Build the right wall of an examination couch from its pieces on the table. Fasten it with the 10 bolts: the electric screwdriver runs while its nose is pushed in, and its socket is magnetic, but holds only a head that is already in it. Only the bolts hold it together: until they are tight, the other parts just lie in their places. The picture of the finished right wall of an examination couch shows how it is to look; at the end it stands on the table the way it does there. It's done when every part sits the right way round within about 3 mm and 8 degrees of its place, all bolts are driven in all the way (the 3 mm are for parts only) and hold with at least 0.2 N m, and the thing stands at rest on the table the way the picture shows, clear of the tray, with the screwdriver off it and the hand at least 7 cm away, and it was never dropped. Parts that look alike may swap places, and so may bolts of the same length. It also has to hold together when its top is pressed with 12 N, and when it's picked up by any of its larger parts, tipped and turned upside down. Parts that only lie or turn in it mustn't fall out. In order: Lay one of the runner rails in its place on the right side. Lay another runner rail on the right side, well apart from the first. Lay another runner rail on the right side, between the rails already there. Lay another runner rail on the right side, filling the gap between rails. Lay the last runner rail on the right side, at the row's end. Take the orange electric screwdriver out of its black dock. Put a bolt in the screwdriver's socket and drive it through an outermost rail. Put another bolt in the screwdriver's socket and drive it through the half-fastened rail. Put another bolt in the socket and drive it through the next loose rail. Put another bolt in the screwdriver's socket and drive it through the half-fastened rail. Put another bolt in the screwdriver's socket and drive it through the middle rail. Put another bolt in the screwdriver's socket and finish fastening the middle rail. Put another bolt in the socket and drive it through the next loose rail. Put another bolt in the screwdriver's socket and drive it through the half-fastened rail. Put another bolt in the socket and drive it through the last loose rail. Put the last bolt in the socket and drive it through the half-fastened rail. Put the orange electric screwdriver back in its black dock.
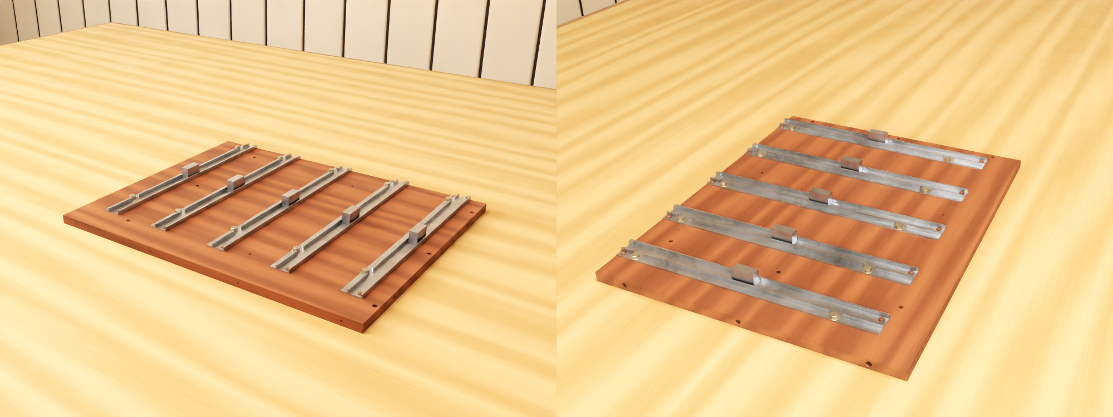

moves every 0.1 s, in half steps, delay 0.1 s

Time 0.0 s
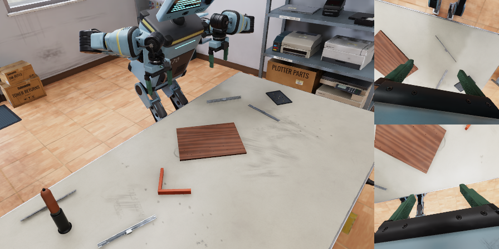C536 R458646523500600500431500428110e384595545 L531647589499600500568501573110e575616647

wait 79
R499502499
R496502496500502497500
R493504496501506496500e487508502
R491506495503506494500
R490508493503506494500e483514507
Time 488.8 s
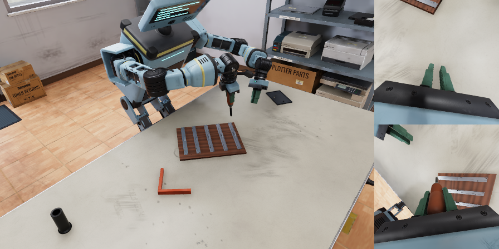C536 R537668524511596527522524406031e457621491 L585704574476588458469534589016e572656669

R477502412495538517500 L607506524512556463496
R476508413495538517500 L606510525515556465500
R480500415494540516500 L606506523515558468500
R480504418494540516500e493488496 L602508521518560471500
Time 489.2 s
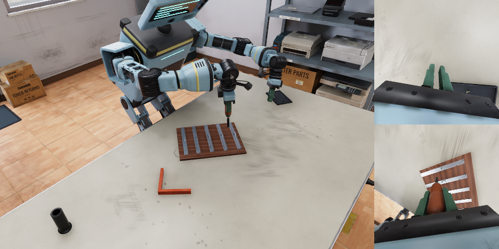C536 R532669503504598521486521403031e453620489 L611705580486597478524525594012e575652657

R482508422494540516500 L596510522521560473500
R487510434492538515500 L583510518520558478500
R490514451492534512500 L567514515519554482500e504488439
R494518471495526509500e504502501 L547516510516542485500
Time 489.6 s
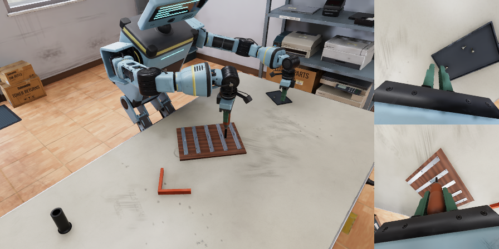C536 R530671490500599516461514409031e453620489 L627707584494600494560508580012e576648642

R498520487496520507500 L529518507512530489500
R503506497 L513508504505516494500
R501502501499504501500
R500500500
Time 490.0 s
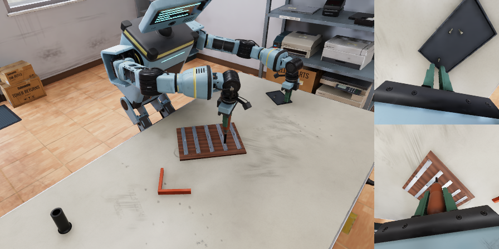C536 R530674489498599514452511413031e454620490 L630710585498600500571501571012e576649638

hold
hold
hold
hold
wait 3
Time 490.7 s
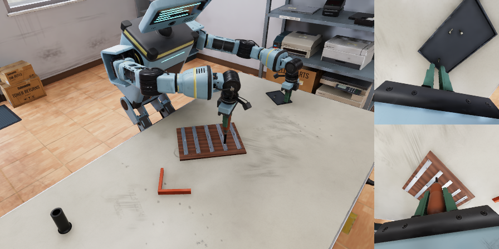C536 R530674489498599514452511413031e454620490 L630710585498600500570501571012e576649638

hold
hold
hold
hold
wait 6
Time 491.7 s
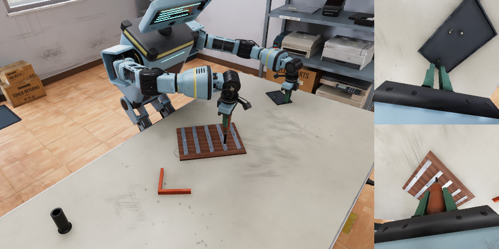C536 R530674489498599514452511413031e454620490 L630710585498600500570501571012e576649638

R497500500
R492508500
R490512499
R494512500
R497506503
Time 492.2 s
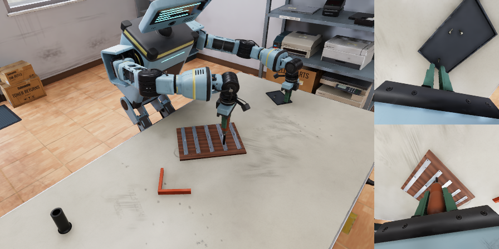C536 R528677489498599514452511413031e452621488 L630710585498600500570501571012e576649638

R499502507
R498502509499500499500
R496500513491500498500
R497498519486500498500
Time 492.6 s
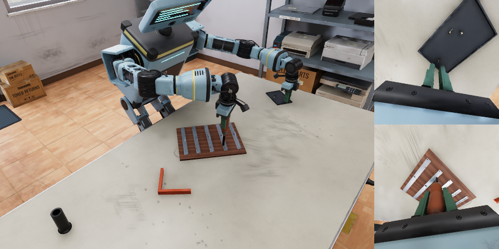C536 R528678490499599511452509413031e451621488 L630710585498600500570501571012e576649638

R497496521483500498500
R498498517486500498500
hold
hold
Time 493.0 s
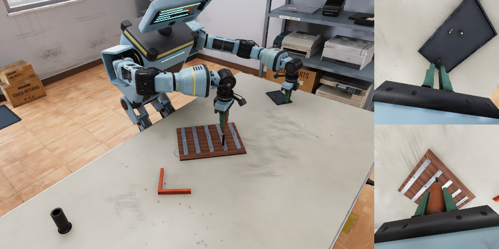C536 R527677494500600500452500412031e450618488 L630710585498600500570501571012e576649638

R499498501500500500500
R499498501
hold
hold
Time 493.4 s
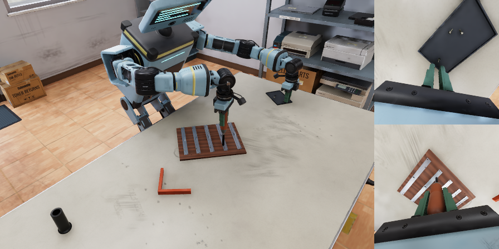C536 R527677494500600500452500412031e450618487 L630710585498600500570501571012e576649638

hold
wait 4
R501498501499500501500
hold
hold
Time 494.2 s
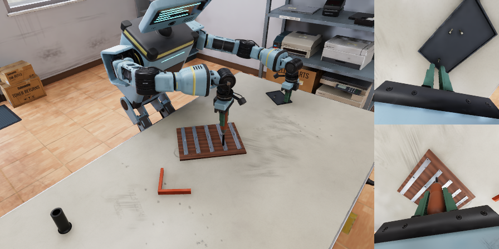C536 R527677494500600500452500412031e450618488 L630710585498600500570501571012e576649638

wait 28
R500500500
R500506500
R500510500
R500512500
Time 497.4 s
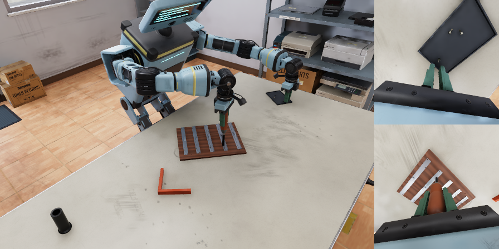C536 R528678494500600500452500412031e450619488 L630710585498600500570501571012e576649638

R500514500
hold
R499510499
R499512499 L501500499
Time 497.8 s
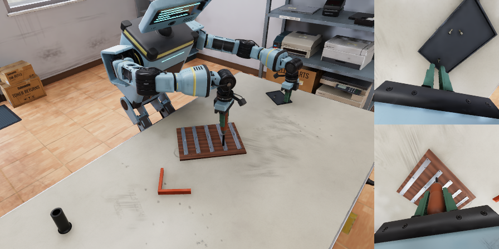C536 R528679494500600500452500412031e450619488 L630710585498600500570501571012e576649638

hold
hold
hold
hold
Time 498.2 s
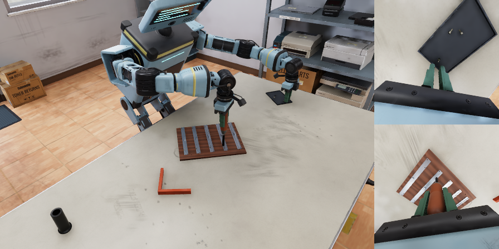C536 R527679494500600500452500412031e450619488 L630710585498600500570501571012e576649638

hold
hold
R500512500 L497502503
L495502506
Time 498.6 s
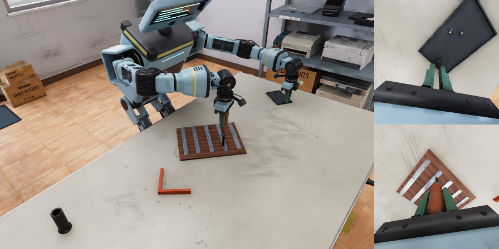C536 R528679494500600500452500412031e450619488 L630710585498600500570501571012e576649639

L495502509
R500512500 L493502507
L492502509
R499512499 L492502509500498500500
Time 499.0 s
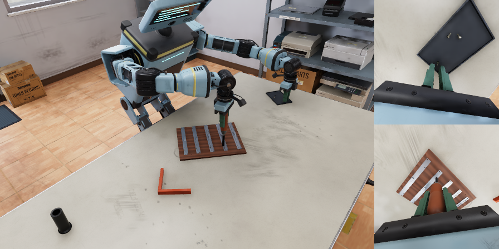C536 R528679494500600500452500412031e451620488 L628710587498600500570501571012e576650643

L493502507
R500512500 L493504507
R500514500 L495504506
L499508501
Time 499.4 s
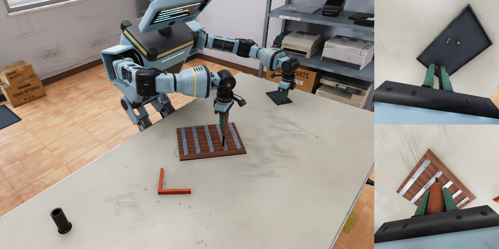C536 R528680494500600500452500412031e451620488 L627711589499600500570501572012e576650646

L500510500
L500512500
L500510500
L501510499
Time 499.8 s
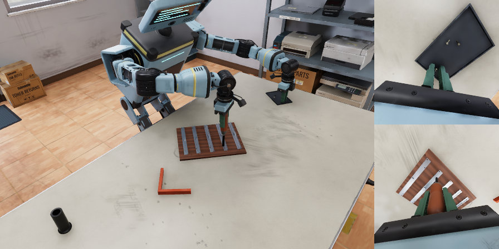C536 R528680494500600500452500412031e451620488 L627713589498600500570501572012e576651646

R499514499 L501510499
L500500500
R500514500
hold
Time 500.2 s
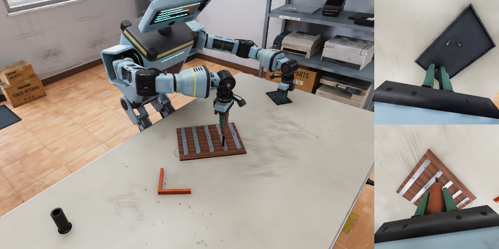C536 R528680494500600500452500412031e450620488 L627713589498600500570501572012e576651646

hold
hold
hold
L501502499500500500488
hold
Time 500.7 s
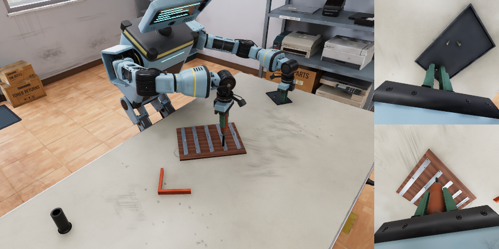C536 R528680494500600500452500412031e451620488 L627713589498600500570501572007e576651646

hold
hold
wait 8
L500502500
L500500506
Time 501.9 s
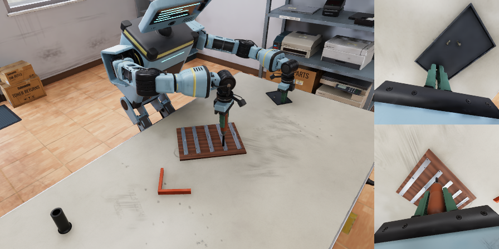C536 R528680494500600500452500412031e451620488 L627713589499600500570501572006e576651646

L499498513
L498500514
L496504513
hold
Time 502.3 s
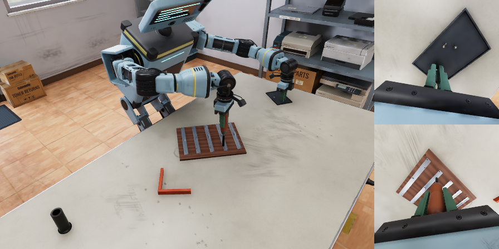C536 R528680494500600500452500412031e451620488 L626713592499600500570501572006e576652650

L500502503500500500515
L500502500500500500504
L501502499
L510502492
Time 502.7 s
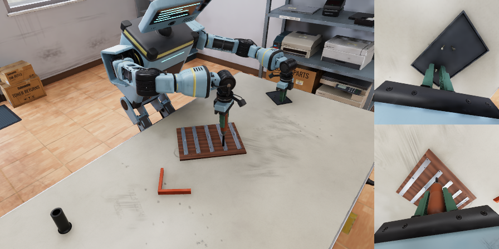C536 R528680494500600499452500412031e451620488 L626713592499600500570501572010e576652650

L518502483
L513502485
L507502493
hold
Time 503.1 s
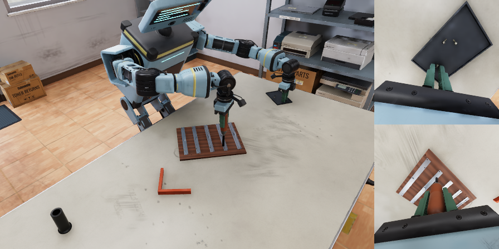C536 R528680494500600500452500412031e451620488 L628713590499600500570501572010e576651646

hold
L500502500500500500490
hold
hold
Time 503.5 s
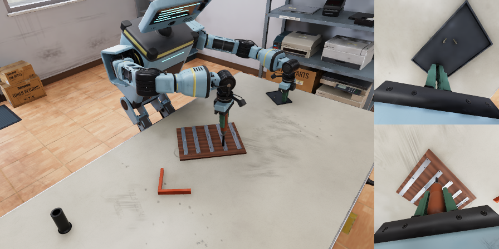C536 R528680494500600500452500412031e451620488 L628713590499600500570501572002e576651646

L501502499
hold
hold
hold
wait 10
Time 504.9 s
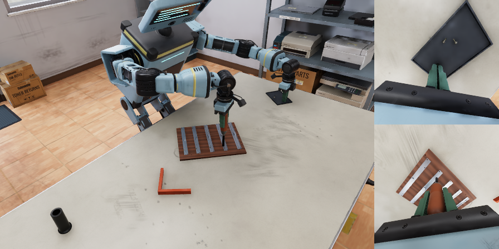C536 R528680494500600500452500412031e451620488 L628713590499600500570501572002e576651646

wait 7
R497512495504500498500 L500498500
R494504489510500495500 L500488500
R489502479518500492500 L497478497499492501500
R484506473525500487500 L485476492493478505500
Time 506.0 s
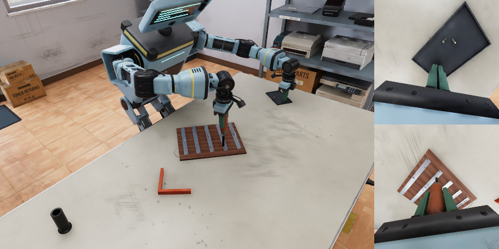C536 R526679492503600507452508413031e447621485 L628710590498600499568502573002e576651646

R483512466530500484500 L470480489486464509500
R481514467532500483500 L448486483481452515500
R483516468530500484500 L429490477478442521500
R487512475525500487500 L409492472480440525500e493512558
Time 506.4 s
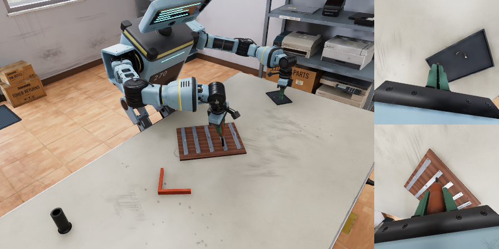C536 R522680484516594530455534417031e437629481 L617707586491598485538517591003e576653656

R488506484518500489500 L399492469482440529500
R494492495 L394492469483442531500
R501478501503500500500 L392492468483442533500
R503466505 L394490469485444535500
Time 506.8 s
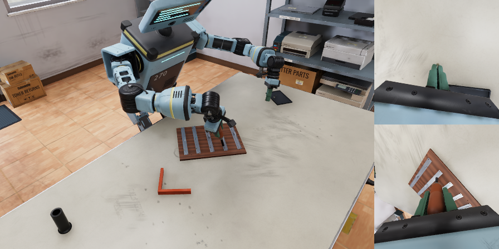C536 R521679482520591537457542420031e435631480 L595705579482592467490532594002e573656668

R508466512503498503500 L395492467486446539500
R516466533503498503500e522478509 L395492467487446542500e488510532
R527468557502498504500 L398490467490448544500
R535470577502498504500 L402490468491450546500
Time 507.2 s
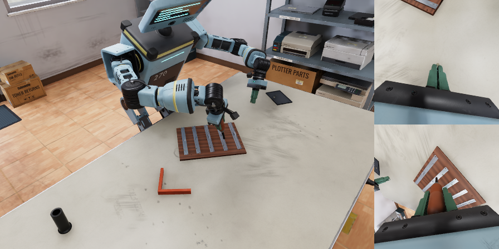C536 R526671492516591539456542420031e439627481 L569702571471580447439527575002e570659675

R536474589502498504500 L409492472493454547500
R536478592503498503500e541484520 L424492477494458546500
R539482591504498504500 L437492481495464541500e492512515
R542482591504498504500e551486527 L454496485497474533500
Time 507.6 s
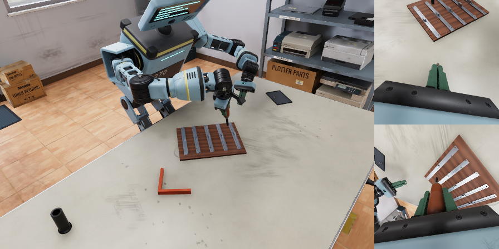C536 R533667509514590540457542420031e448624486 L555700567466569436416509554002e568661678

R538488593503498505500 L468502493500484524500
R539472594501498501500 L488490495498492511500
R539484591503496503500e553486540 L496498499e497492500
R537490587503496503500
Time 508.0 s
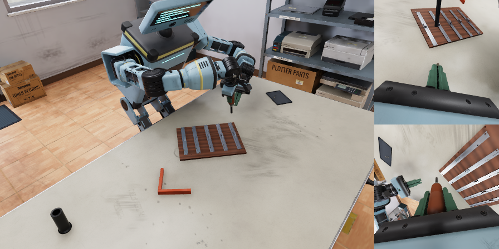C536 R541664530510590542457542420031e460621494 L551700566464564433412499547002e567663679

R535492580503498503500
R532498569502498504500
R525502552503498503500
R517512534503500503500
